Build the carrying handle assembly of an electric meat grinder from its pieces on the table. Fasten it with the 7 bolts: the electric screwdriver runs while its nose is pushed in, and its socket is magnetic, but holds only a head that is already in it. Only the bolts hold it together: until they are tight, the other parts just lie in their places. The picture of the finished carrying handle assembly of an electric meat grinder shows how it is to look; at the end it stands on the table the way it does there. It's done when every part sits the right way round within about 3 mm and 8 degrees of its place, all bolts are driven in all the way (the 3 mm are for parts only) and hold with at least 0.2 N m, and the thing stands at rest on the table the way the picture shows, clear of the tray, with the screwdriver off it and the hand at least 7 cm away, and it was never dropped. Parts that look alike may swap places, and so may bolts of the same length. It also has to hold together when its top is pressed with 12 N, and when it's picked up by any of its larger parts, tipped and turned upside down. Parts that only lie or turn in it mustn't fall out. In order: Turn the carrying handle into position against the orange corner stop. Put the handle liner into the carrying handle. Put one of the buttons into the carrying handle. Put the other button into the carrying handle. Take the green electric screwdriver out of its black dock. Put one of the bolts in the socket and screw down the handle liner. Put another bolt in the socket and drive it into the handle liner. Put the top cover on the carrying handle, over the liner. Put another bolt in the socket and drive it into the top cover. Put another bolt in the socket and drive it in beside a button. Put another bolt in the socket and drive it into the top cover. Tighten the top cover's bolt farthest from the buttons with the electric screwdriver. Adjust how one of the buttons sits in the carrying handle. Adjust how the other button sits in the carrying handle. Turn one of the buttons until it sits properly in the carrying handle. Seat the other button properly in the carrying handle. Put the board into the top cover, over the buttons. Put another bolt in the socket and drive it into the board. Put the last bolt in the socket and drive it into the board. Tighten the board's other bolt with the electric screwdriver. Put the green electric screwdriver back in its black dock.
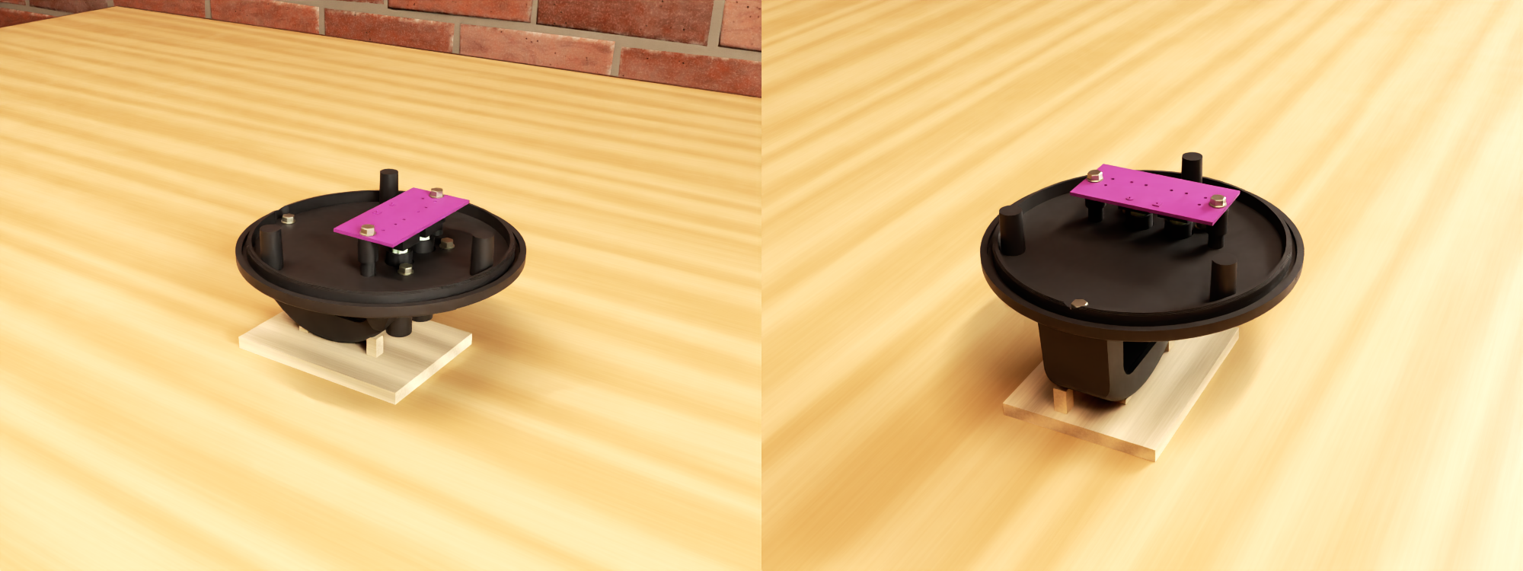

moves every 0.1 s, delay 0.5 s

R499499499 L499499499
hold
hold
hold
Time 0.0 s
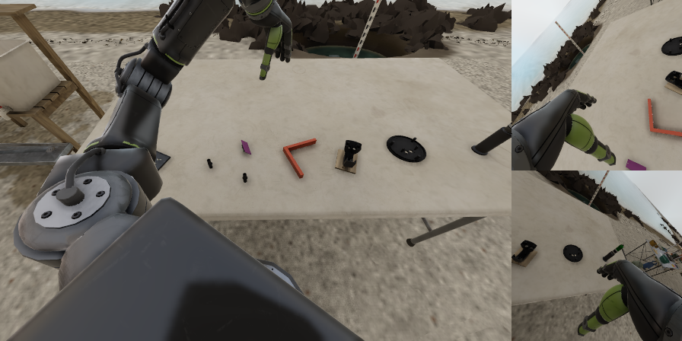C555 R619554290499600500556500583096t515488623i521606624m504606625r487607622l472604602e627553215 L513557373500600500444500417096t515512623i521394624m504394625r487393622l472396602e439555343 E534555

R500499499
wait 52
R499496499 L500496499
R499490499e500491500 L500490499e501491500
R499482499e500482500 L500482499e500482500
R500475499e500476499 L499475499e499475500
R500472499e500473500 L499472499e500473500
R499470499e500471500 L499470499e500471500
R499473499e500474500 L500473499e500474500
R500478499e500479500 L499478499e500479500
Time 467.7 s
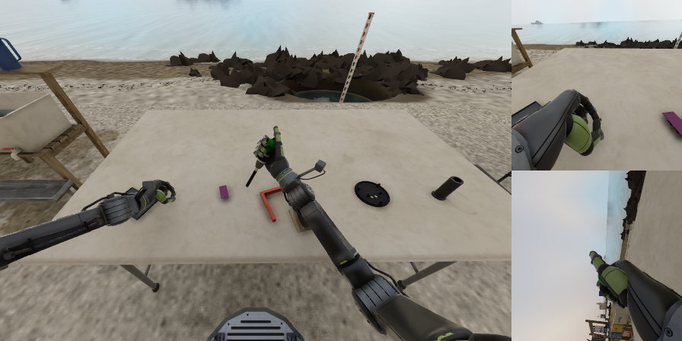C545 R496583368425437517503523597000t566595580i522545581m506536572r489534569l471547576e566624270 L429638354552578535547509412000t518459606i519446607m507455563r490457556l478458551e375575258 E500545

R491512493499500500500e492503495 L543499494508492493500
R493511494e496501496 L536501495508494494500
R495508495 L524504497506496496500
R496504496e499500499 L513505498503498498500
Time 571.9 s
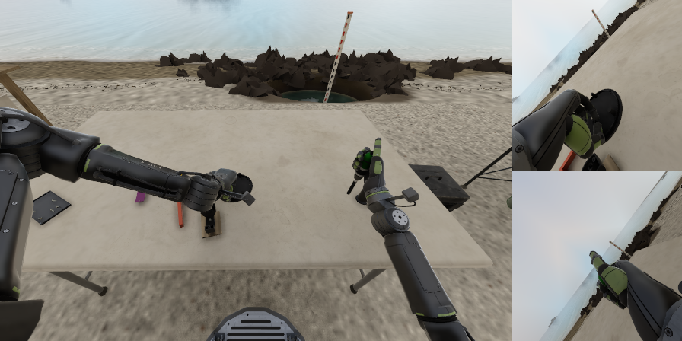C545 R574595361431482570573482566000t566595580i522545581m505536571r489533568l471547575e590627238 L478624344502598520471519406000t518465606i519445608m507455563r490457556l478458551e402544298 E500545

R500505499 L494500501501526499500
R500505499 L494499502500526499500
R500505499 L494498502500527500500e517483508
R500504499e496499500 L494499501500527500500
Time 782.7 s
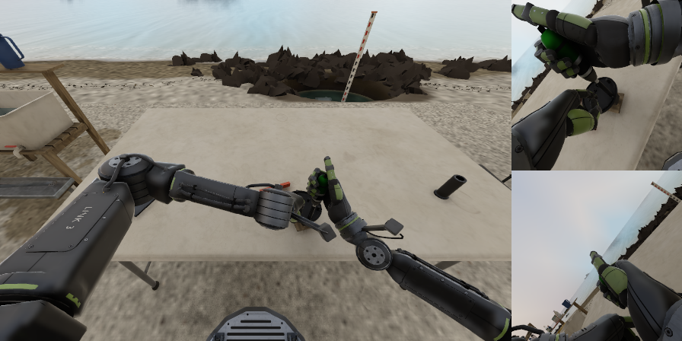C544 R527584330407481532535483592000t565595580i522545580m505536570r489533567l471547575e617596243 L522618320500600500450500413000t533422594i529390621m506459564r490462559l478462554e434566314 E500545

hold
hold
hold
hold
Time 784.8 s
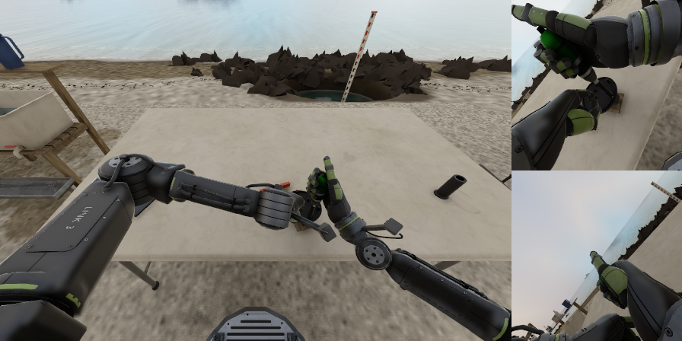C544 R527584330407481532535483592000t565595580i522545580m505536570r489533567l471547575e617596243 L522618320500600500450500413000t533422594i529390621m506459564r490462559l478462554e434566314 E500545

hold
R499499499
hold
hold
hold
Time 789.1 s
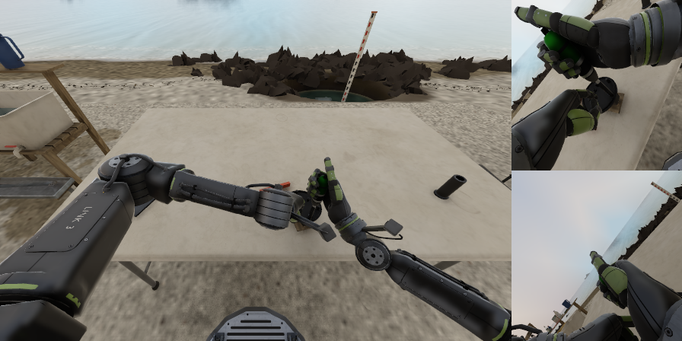C544 R527585331407481532535483592000t565595580i522545581m505536571r489534568l471547575e617596243 L522618320500600500450500413000t533422594i529390621m506459564r490462559l478462554e434566314 E500545

hold
hold
hold
hold
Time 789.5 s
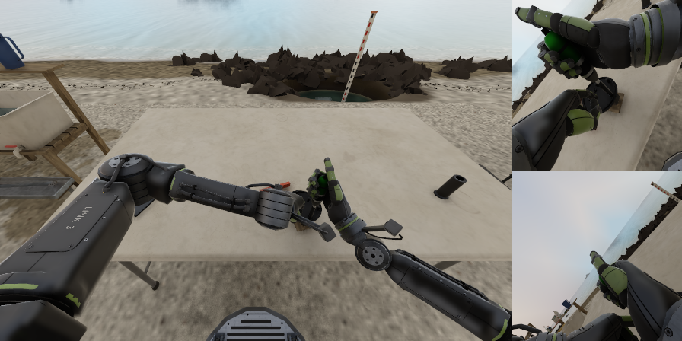C544 R527585331407481532535483592000t565595580i522545580m505535570r489533567l471547575e617596243 L522618320500600500450500413000t533422594i529390621m506459564r490462559l478462554e434566314 E500545

hold
hold
R499500500
R498501500
R498502499
hold
R499502499
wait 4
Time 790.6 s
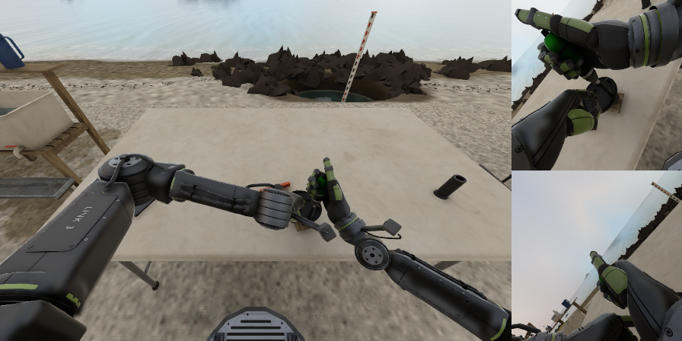C544 R527585331407482532535483592000t565595580i522545580m505535570r489533567l471547575e617596243 L522618320500600500450500413000t533422594i529390621m506459564r490462559l478462554e434566314 E500545

hold
hold
hold
hold
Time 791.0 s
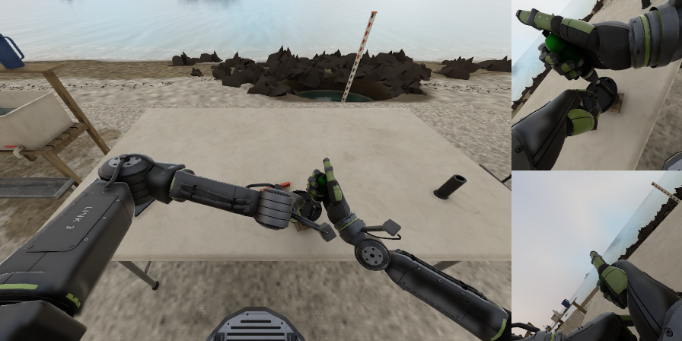C544 R527585331407482532535483592000t565595580i522545580m505535570r489533567l471547575e617596243 L522618320500600500450500413000t533422594i529390621m506459564r490462559l478462554e434566314 E500545

R499501500
hold
hold
R499502499
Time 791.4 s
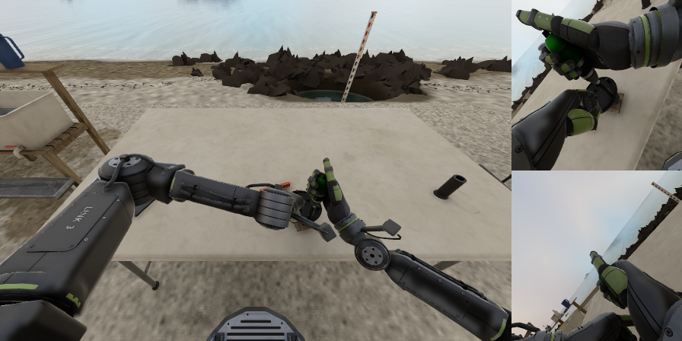C544 R527585331407482532535483592000t565595580i522545580m505535570r489533567l471547575e617596243 L522618320500600500450500413000t533422594i529390621m506459564r490462559l478462554e434566314 E500545

hold
R499502499
R499502500
hold
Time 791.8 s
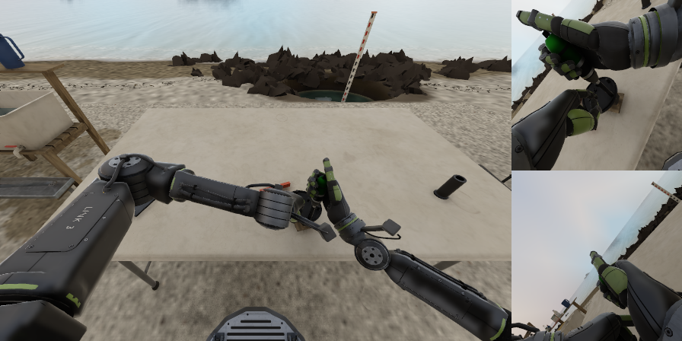C544 R527585331407482532535483592000t565595580i522545580m505535570r489533567l471547575e617596243 L522618320500600500450500413000t533422594i529390621m506459564r490462559l478462554e434566314 E500545

R499502500
hold
hold
hold
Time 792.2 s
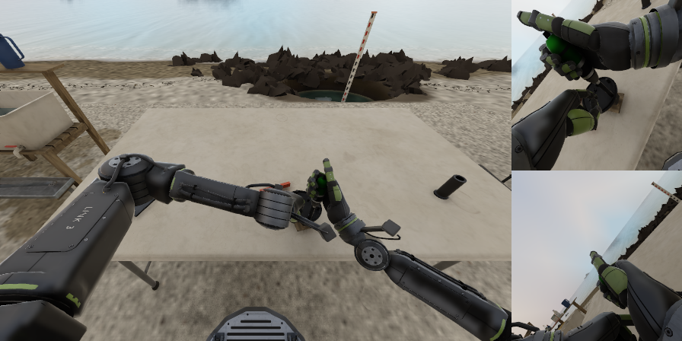C544 R527586331407482532535483592000t565595580i522545580m505535570r489533567l471547575e617596243 L522618320500600500450500413000t533422594i529390621m506459564r490462559l478462554e434566314 E500545

hold
hold
hold
hold
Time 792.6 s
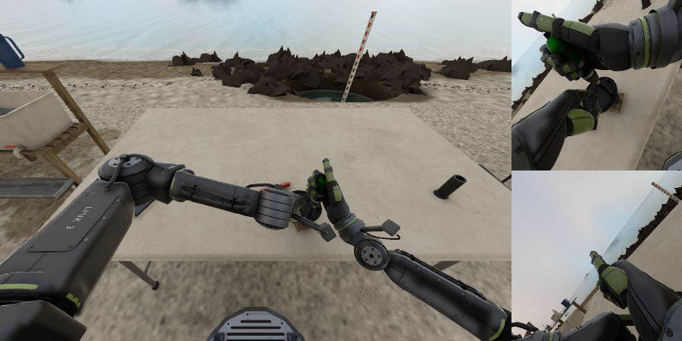C544 R527586331407482532535483592000t565595580i522545580m505535570r489533567l471547575e617596243 L522618320500600500450500413000t533422594i529390621m506459564r490462559l478462554e434566314 E500545

hold
hold
hold
hold
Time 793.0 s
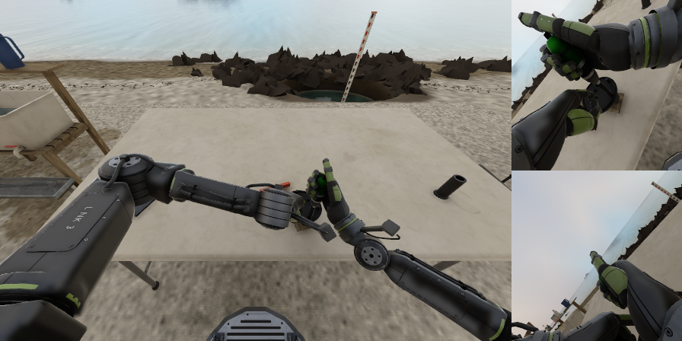C544 R527586331407482532535483592000t565595580i522545580m505535570r489533567l471547575e617596243 L522618320500600500450500413000t533422594i529390621m506459564r490462559l478462554e434566314 E500545

hold
hold
hold
hold
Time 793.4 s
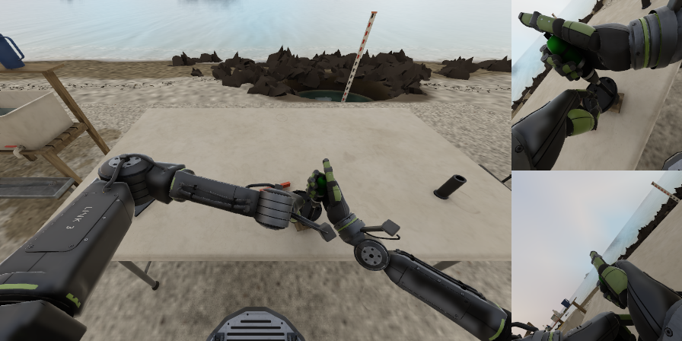C544 R527586331407482532535483592000t565595580i522545580m505535570r489533567l471547575e617596243 L522618320500600500450500413000t533422594i529390621m506459564r490462559l478462554e434566314 E500545

hold
hold
hold
hold
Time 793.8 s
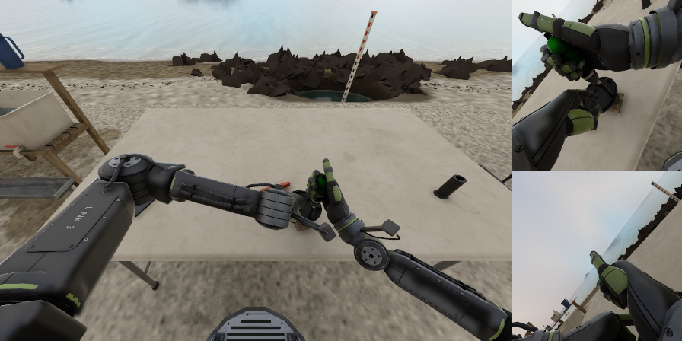C544 R527586331407482532535483592000t565595580i522545580m505535570r489533567l471547575e617596243 L522618320500600500450500413000t533422594i529390621m506459564r490462559l478462554e434566314 E500545

hold
hold
hold
hold
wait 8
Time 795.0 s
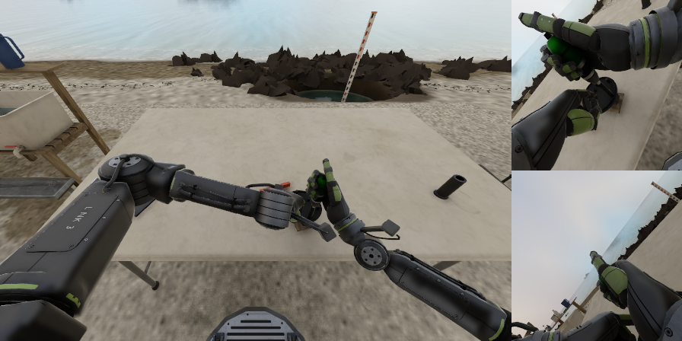C544 R527586331407482532535483592000t565595580i522545580m505535570r489533567l471547575e617596243 L522618320500600500450500413000t533422594i529390621m506459564r490462559l478462554e434566314 E500545

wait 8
L499501500
R499500499 L499504500
R499499499 L499507500500501500500
R500498499 L498509500
L498511500501501500500
R500499499 L498512499501502500500
L499511499
L499509499
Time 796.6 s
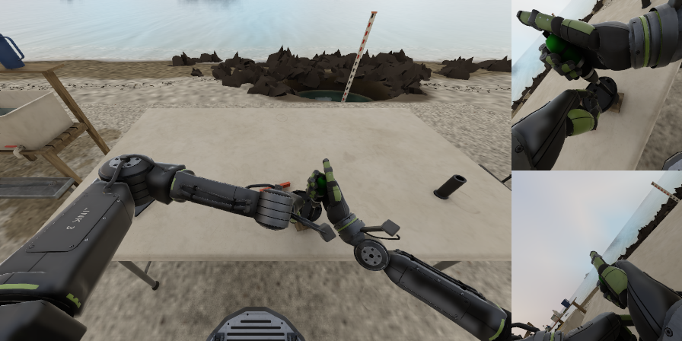C544 R527586331407482532535483592000t565595580i522545580m505535570r489533567l471547575e617596243 L522619320500600500450500414000t533422594i529390621m506459564r490462559l478462554e434567314 E500545

L499506499500500499500
R499498499 L498504499
R499496499 L498503499
R499493499
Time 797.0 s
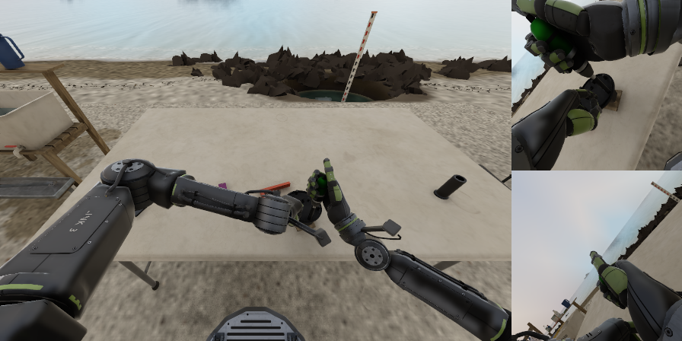C544 R527586331407482532535483592000t565595580i522545580m505535570r489533567l471547575e617596243 L522624320500600500448500415000t533422594i529390621m506459564r490462559l478462554e433570313 E500545

R499488499 Li500502501
R499484499
R502482502
R506479507 L499501499
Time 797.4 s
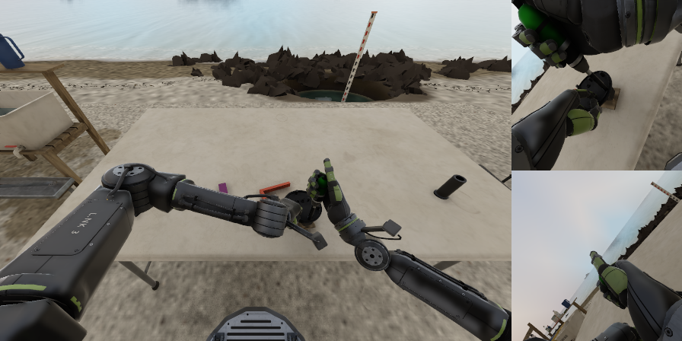C544 R527586331407482532535483592000t565595580i522545580m505535569r489533567l471547575e617596243 L522627320501600501448501415000t533422594i529389621m506459564r490462559l478462554e432571313 E500545

R514477513 L500495499
R523476520 L500485500i499503501
R527477525 L496475501e498482504
R525478524 L488469500i500500499
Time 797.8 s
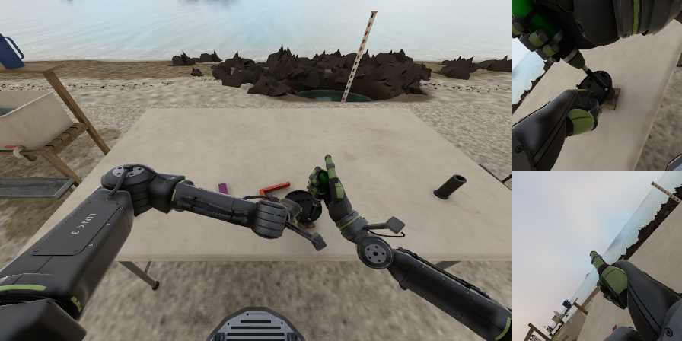C544 R527581331407481532535483592000t565595580i522545580m505535569r489533567l471547575e618594244 L522627320501600501448502415000t533422594i529389621m506459564r490462559l478462554e432571313 E500545

R518483518 L483472500i500499499
R508491509 L482480499
R502496503 L486489499
hold
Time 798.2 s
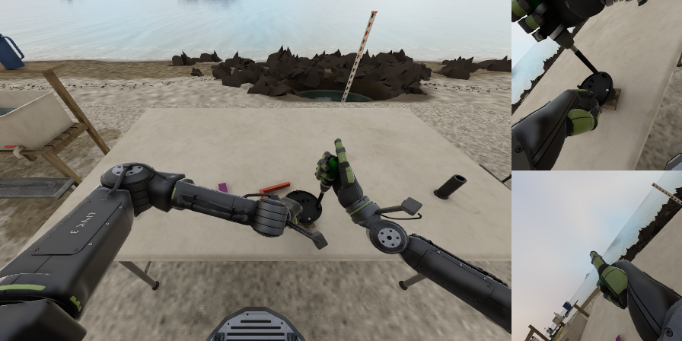C544 R535571338407481532535483592000t565595580i522545580m505535569r489533567l471547575e621588246 L522623320501600500448501415000t533422594i529391622m506459564r490462559l478462554e432568314 E500545

hold
L500499499
hold
hold
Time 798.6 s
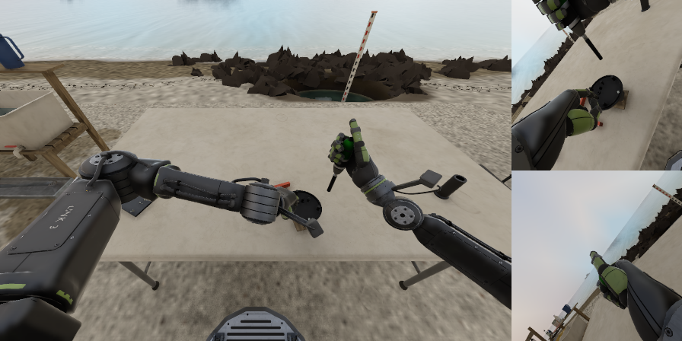C544 R541566345407481531535483592000t565595580i522545580m505535569r489533567l471547575e622586248 L515613320501600501448501415000t533422594i528391621m506459564r490462559l478462554e425562313 E500545

hold
hold
hold
hold
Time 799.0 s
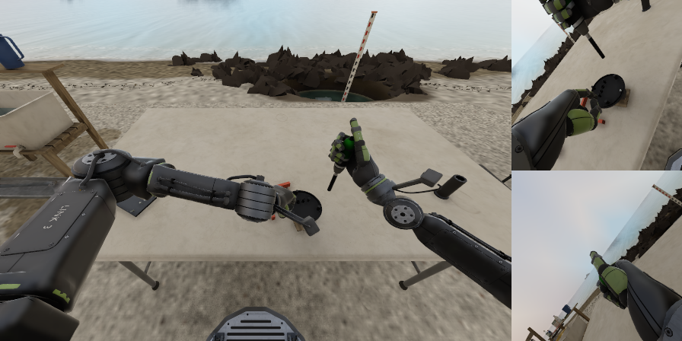C544 R542566345407481532535483592000t565595580i522545580m505535569r489533567l471547575e622586248 L515613320500600500448500415000t533422594i528391621m506459564r490462559l478462554e425562313 E500545

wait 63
Lt500500501
Lt500508510i498500501m500500501
Lt496531526i493501502m500500504r500500501
Lt491559531i490503503m501500506r500499504l500500502
Lt487572520i490504502m501497508r500498506l501499504
Lt486559504i493504501m500497507r500498506l501499504
Lt490536496l501499503
hold
Lt498507498
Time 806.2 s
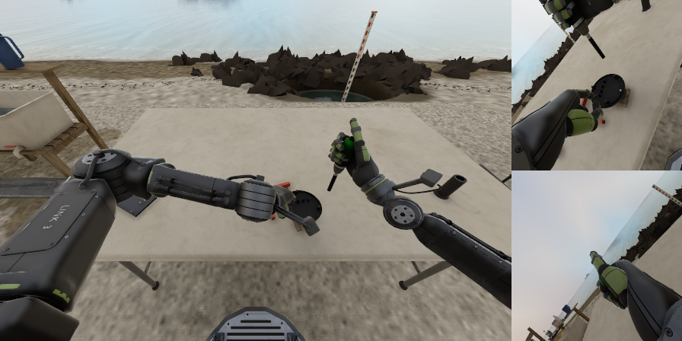C544 R542566345407481532535483592000t565595580i522545580m505535569r489533567l471547575e622586248 L514613320500600500448500415000t531439613i524390622m506459566r490462559l478462554e425562313 E500545

hold
hold
L498498499t500487501i500514501
L494496500500499500500t500483500i500517499
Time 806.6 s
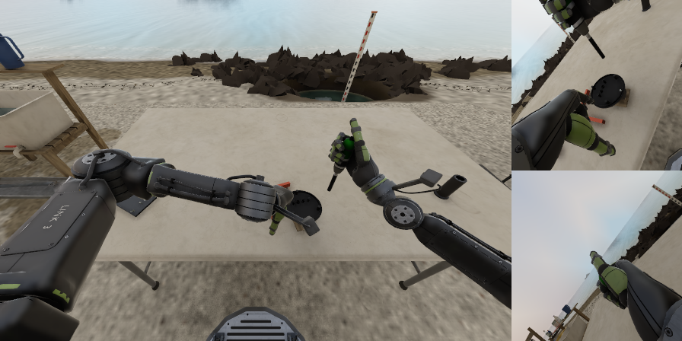C544 R542566345407481532535483592000t565595580i522545580m505535569r489533567l471547575e622586248 L514613320500600500448500415068t516508624i515395624m506457574r490460566l479461559e425562313 E500545

L487495502500498500500t500485498i500515496
L475497505500495500500t500490493i501514483
L465500508500493499500t500489485i501511485e469497491
L459503510500491499500t500490486i501509489
L456504511500491499500t501489489i501510497
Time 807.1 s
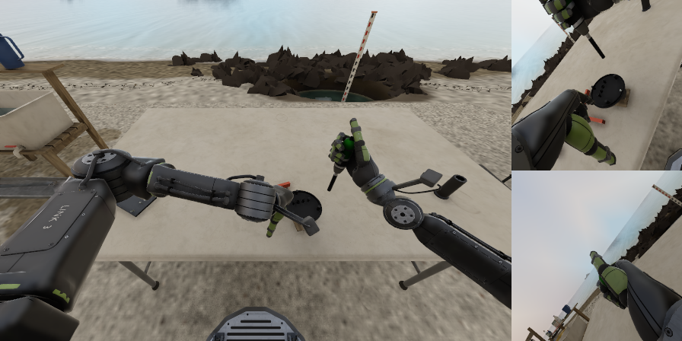C544 R542566345407481532535483592000t565595580i522545580m505535569r489533567l471547575e622586248 L514612320500600500448500415060t515505624i515404625m506457574r490460566l479461559e424562313 E500545

L455504511500491500500t501489496i501512500
L455505511499490500500t502487499i502512500
L455505512499490500500i501505500e465497477
L454506511500490499500i501506500
